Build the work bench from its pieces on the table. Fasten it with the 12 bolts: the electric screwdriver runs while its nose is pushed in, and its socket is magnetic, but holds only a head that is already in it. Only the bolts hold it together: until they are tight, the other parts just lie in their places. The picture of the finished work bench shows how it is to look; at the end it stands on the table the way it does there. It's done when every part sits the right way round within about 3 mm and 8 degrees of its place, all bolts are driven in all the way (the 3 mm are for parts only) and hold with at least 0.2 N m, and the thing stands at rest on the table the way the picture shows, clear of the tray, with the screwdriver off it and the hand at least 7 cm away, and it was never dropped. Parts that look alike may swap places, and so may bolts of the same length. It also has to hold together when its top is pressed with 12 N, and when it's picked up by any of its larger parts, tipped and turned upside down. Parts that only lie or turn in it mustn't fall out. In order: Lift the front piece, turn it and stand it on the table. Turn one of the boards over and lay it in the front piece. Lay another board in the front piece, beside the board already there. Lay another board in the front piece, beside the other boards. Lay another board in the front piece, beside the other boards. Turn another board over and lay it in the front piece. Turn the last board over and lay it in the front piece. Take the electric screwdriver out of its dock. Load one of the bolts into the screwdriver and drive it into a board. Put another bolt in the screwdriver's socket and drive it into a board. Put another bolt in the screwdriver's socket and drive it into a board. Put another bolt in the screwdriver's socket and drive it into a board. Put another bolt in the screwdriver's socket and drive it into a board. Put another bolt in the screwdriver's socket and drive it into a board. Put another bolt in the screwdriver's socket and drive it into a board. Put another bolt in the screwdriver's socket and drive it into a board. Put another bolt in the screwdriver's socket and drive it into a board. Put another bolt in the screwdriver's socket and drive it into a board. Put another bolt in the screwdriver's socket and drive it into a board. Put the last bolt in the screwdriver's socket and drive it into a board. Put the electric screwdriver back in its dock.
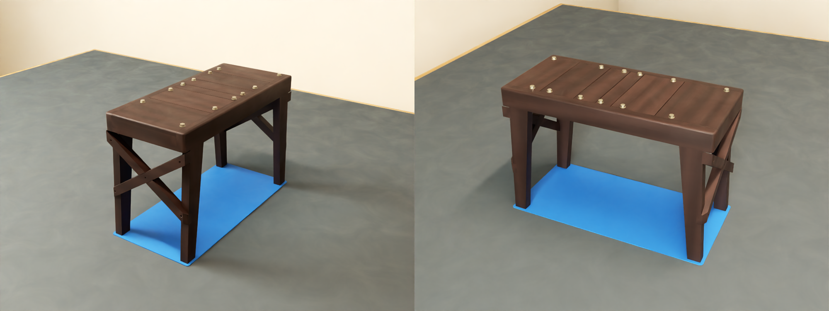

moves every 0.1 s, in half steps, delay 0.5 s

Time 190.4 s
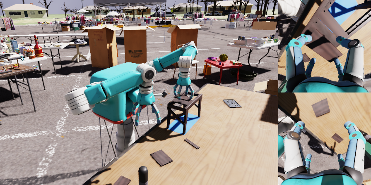C523 R504617445499600500442500419124t500431623i569500623m500569623r431500623e439583420 L562627524500600500562500579079t500547623i550500623m500453623r450500623e586566592

L499500502
hold
hold
hold
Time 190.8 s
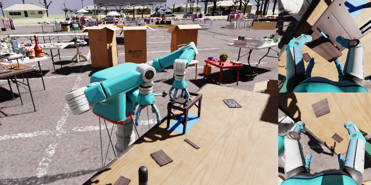C523 R504617445499600500442500419124t500431623i569500623m500569623r431500623e439583420 L557630522500600500560500580079t500547623i550500623m500453623r450500623e586567588

hold
hold
hold
hold
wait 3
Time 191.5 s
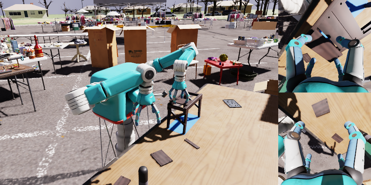C523 R504617445499600500442500419124t500431623i569500623m500569623r431500623e439583420 L557631522500600500560500580079t500547623i550500623m500453623r450500623e586567588

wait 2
L499500502
L499506502498500496500e496490499
L498510499496500495500e487478498
L497512498496500495500e481470496
L498514499498500496500e482474494
L500508500
L498504503
L495500504e493490500
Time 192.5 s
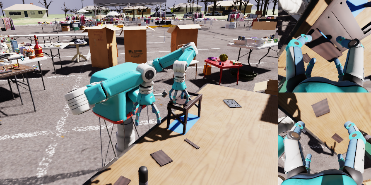C523 R504617445499600500442500419124t500431623i569500623m500569623r431500623e439583420 L557632522502600499560500580079t500547623i550500623m500453623r450500623e584565588

L495498504
L496496502502500501500
L499500502503500502500
L500500503504500505500r541500489
